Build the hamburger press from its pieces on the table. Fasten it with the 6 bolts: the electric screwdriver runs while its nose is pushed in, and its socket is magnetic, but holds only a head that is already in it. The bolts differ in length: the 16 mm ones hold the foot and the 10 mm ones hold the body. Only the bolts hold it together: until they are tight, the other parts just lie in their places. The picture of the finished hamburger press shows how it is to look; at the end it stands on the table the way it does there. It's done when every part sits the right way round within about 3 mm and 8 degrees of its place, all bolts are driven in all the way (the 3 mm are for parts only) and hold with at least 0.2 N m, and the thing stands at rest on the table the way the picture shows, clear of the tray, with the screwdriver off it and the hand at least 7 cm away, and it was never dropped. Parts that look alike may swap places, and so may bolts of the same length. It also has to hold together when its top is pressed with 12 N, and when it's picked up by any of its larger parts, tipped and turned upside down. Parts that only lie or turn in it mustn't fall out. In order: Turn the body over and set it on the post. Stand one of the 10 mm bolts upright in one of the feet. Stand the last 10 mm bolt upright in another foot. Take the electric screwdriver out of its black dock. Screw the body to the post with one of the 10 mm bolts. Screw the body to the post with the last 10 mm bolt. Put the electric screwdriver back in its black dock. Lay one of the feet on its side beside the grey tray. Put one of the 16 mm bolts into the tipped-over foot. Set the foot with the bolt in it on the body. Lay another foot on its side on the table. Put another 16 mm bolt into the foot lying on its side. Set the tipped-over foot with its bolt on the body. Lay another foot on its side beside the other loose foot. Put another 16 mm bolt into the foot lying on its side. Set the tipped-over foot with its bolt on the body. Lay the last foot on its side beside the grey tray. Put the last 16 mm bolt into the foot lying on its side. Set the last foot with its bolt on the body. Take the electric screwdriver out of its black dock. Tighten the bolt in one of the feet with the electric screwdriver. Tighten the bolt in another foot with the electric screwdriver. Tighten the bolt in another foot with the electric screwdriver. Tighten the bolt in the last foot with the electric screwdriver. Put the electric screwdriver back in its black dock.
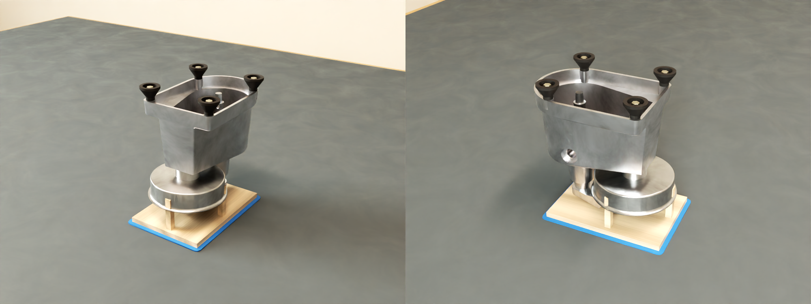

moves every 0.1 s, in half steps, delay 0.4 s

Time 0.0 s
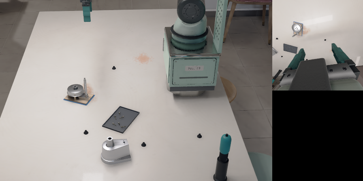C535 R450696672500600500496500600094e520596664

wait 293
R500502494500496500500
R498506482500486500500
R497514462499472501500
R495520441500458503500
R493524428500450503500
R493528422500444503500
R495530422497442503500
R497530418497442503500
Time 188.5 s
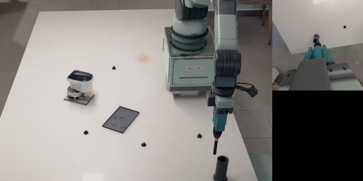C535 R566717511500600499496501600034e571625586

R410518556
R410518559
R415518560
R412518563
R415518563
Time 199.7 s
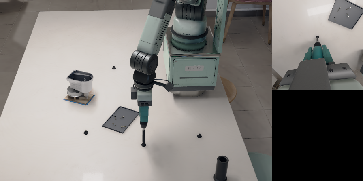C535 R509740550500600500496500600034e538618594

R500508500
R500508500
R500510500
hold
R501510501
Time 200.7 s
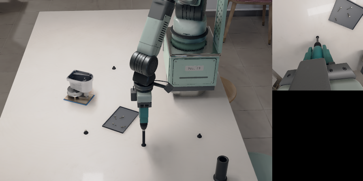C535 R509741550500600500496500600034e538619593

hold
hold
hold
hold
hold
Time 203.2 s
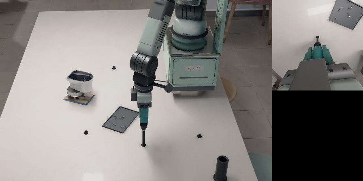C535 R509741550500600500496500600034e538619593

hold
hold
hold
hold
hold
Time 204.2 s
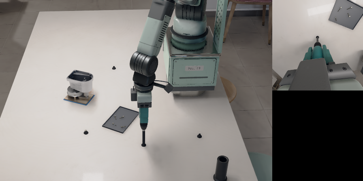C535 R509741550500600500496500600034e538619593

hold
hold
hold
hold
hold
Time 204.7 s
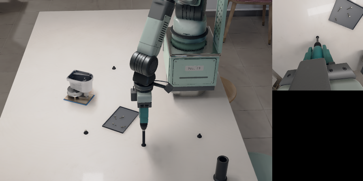C535 R509741550500600500496500600034e538619593

hold
hold
hold
hold
hold
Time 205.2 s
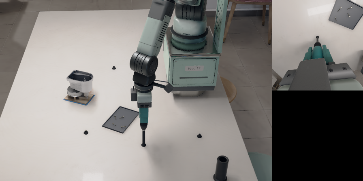C535 R509741550500600500496500600034e538619593

hold
hold
hold
hold
hold
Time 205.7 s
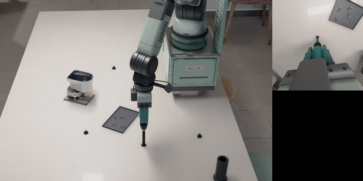C535 R509741550500600500496500600034e538619593

hold
hold
hold
hold
hold
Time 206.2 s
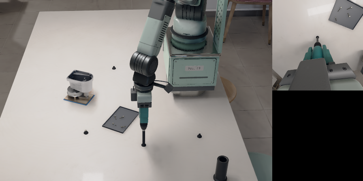C535 R509741550500600500496500600034e538619593

hold
hold
hold
R500506503
R499492501
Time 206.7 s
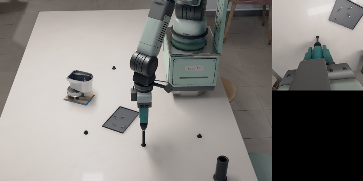C535 R509741550500600500496500600034e538619593

R499474501
R488452508501502501500
R474432517500504500500
R450432533500506500500
R433442547500510500500
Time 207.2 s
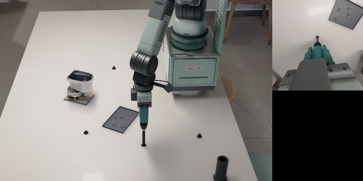C535 R509740550500600499496501600034e538619593

R424454555500510500500
R420456560500510500500
R419462564500512500500
R418466568500512500500
R422472567500512500500
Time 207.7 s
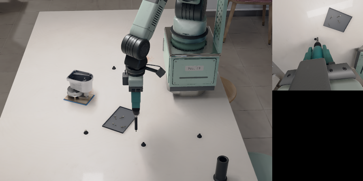C535 R500727556500600500501500600034e536611602

R421474568501512501500
R425474570501512501500
R429474571500510500500
R428474575500512500500
R428476575500512500500
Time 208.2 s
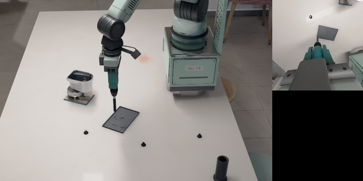C535 R480718573500600500511500599034e528607612

R429476576500512500500
R431476581500512500500
R434480583501512501500
R434484586501512501500
R438490585500510500500
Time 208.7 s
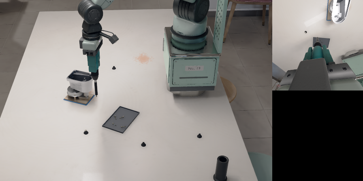C535 R461711591500600500521500598034e521605620

R437492586500510500500
R445502580500510500500
R455512570500510500500
R472530545e472520504
R487542520
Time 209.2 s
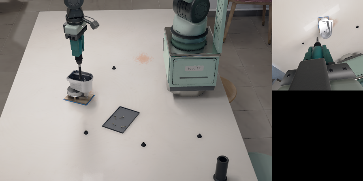C535 R444707613500600500531500595034e512607628

R496552504501500501500
R497554503
R500546500
R500530500
R500512500
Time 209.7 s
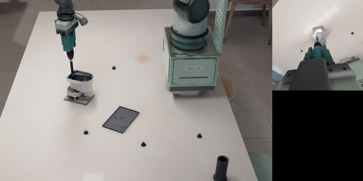C535 R434712627500600500537500593034e504612632

hold
hold
hold
hold
hold
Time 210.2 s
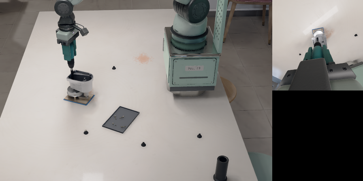C535 R434722627500600501537500593034e500616631

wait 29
R501500499
R501504499
R501506499
R501508501
R503508500
R503508500
R501506499
R500506500
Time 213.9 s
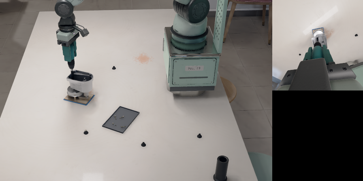C535 R434723627499600501537500593034e500616630

R500504500
R500502500
R500502500
R500504500
hold
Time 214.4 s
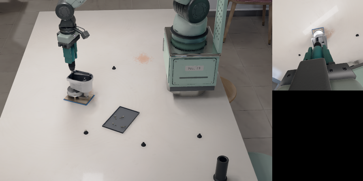C535 R434726627499600501537500593034e499617630

R500502500
R500502500
R500502500
R500502500
hold
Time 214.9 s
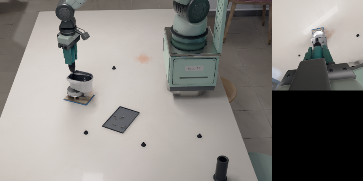C535 R434727627499600501537500593034e498617630

hold
hold
hold
hold
hold
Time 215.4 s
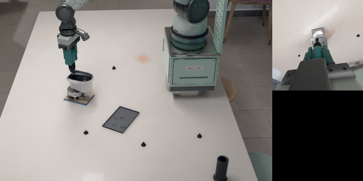C535 R434728627499600501537500593034e498618630

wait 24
R499500501
R499502501
R500504500
R500506500
hold
R500508500
hold
R501508501
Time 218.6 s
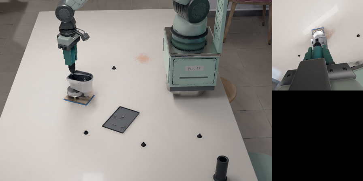C535 R434728627500600500537500593034e498618630

hold
hold
R500508500
hold
hold
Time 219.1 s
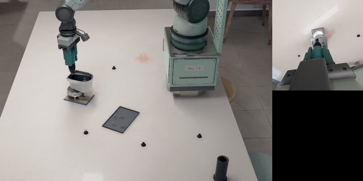C535 R434728627500600500537500593034e498618630

hold
hold
R500508500
hold
hold
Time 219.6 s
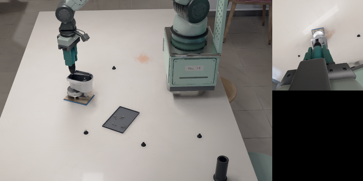C535 R434728627500600500537500593034e497618630

hold
R500508500
hold
hold
R501508501
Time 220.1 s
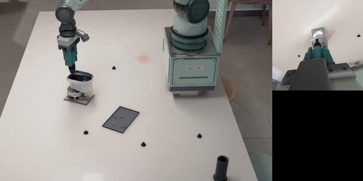C535 R434729627500600500537500593034e497618630

hold
hold
R501508499
hold
R500508500
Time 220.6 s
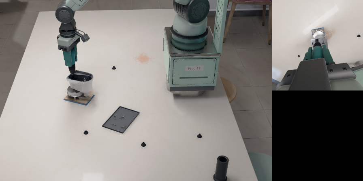C535 R434729627500600500537500593034e497618630

R500508500
R500510500
hold
hold
hold
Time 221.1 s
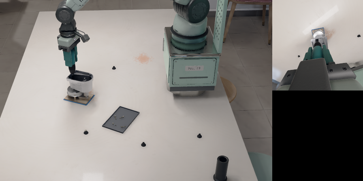C535 R434729627500600500537500593034e497618630

hold
hold
hold
hold
hold
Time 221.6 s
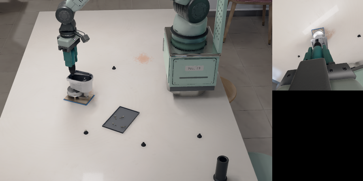C535 R434730627500600500537500593034e497619630

hold
hold
hold
hold
hold
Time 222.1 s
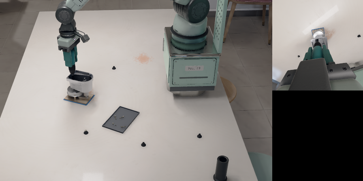C535 R434730627500600500537500593034e497619630

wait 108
R500498500
R500478500
R500450500
R501418499
R502410489500498500500
R506422470500492500500
R511448444500484500500
R515482419500476500500
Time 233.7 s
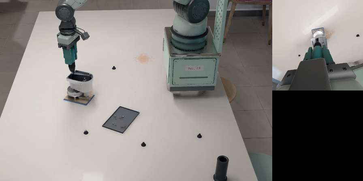C535 R434725627500600500537500593034e499616630

R519506400500472500500
R521522397500470500500
R524530397499470499500
R526534401499470499500
R527534403500472500500
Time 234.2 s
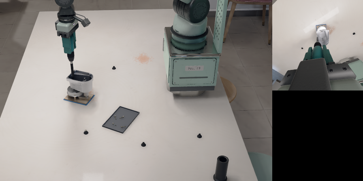C535 R436709617499600500527500596034e507610629

R529536401500472500500
R530540405500474500500
R532548410499474501500
R529556421499476501500
R523558440500482500500
